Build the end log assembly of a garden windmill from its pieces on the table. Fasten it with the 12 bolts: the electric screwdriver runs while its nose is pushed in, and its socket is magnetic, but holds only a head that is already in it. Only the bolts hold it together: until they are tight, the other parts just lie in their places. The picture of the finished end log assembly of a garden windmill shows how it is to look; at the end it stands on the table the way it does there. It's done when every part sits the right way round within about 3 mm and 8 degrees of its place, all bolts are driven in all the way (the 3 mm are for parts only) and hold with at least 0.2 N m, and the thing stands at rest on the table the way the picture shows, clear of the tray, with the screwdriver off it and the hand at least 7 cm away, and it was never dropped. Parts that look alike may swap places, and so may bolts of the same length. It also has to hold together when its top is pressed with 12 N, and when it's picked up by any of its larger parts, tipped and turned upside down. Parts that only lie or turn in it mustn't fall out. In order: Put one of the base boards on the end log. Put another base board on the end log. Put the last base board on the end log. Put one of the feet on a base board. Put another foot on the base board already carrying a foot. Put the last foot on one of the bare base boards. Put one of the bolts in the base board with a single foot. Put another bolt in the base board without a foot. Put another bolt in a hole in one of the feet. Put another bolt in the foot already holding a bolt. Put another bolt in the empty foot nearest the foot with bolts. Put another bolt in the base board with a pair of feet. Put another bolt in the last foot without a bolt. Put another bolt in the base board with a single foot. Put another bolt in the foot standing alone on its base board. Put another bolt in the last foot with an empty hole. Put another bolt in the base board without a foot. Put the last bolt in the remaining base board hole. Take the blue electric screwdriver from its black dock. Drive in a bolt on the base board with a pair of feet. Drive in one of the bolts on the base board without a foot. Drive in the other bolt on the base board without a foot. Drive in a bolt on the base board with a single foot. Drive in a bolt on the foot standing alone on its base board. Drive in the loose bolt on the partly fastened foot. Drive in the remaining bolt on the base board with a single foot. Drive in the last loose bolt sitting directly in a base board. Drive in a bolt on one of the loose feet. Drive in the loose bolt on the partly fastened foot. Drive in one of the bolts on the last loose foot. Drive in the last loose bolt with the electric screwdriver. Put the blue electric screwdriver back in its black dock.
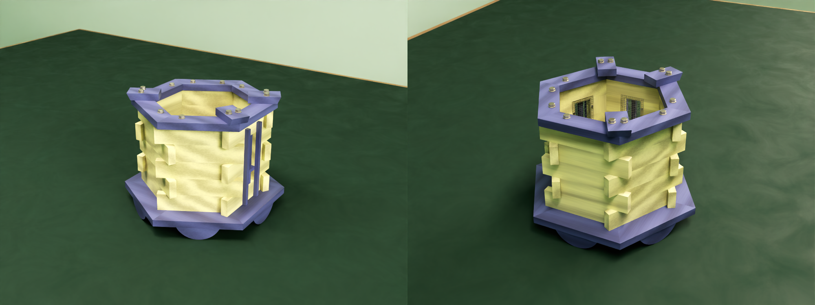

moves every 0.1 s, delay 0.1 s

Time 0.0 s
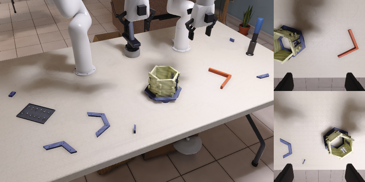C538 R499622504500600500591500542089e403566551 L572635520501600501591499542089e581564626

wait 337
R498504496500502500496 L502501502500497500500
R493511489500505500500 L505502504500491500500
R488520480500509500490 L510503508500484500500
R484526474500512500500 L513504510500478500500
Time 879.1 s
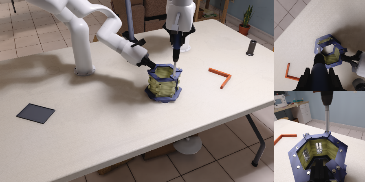C538 R518668508584535458452511413000e396574527 L541623486500600501405500531034e568573588

L498500499
L498501500
L500501500
L500501500
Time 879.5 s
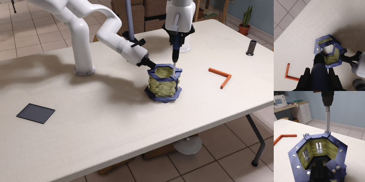C538 R518668508584535458452511413000e396574527 L540624485500600501405500531034e568573587

hold
L500501500
L500501500
hold
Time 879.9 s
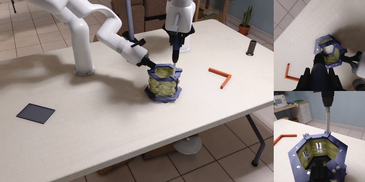C538 R518668508584535458452511413000e396574527 L540624485500600501405500531034e568573587

hold
hold
hold
hold
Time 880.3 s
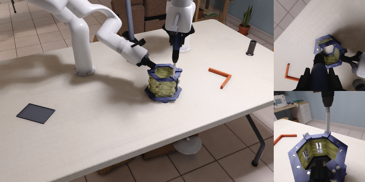C538 R518668508584535458452511413000e396574527 L540624485500600501405500531034e568573587

hold
hold
hold
hold
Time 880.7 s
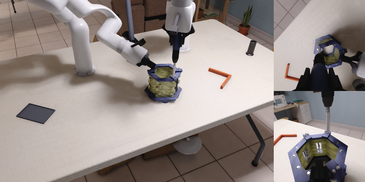C538 R518668508584535458452511413000e396574527 L540624485500600501405500531034e568573588

L500500500
hold
hold
hold
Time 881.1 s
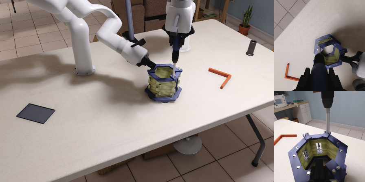C538 R518668508584535458452511413000e396574527 L540625485500600501405500531034e568573587

hold
L500499500
hold
hold
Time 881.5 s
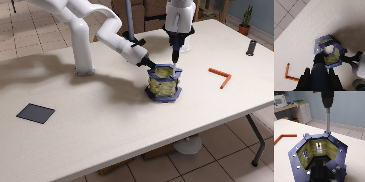C538 R518668508584535458452511413000e396574527 L540625485500600501405500531034e568573588

hold
L500500500
hold
hold
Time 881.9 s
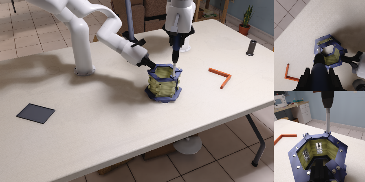C538 R518668508584535458452511413000e396574527 L540625485500600501405500531034e568573588

hold
hold
L500500500
hold
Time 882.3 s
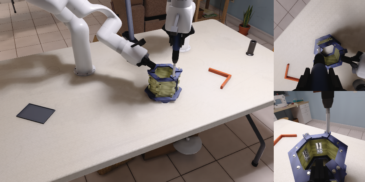C538 R518668508584535458452511413000e396574527 L540625485500600501405500531034e568573588

hold
hold
hold
hold
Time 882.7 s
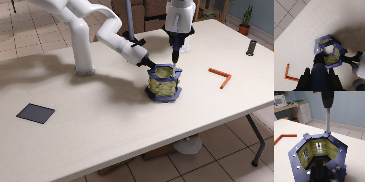C538 R518668508584535458452511413000e396574527 L540625485500600501405500531034e568573588

hold
hold
hold
hold
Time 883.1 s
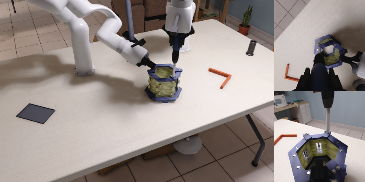C538 R518668508584535458452511413000e396574527 L540625485500600501405500531034e568573588

hold
hold
hold
hold
